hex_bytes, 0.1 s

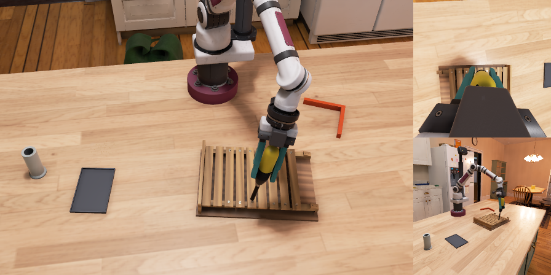R 134 823 638, -20 93 -32, -98 -15 15, 34. Camera 995, 0 74 68, 100 0 0

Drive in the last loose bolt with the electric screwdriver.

7FA7E681D7DF8007E6FF9
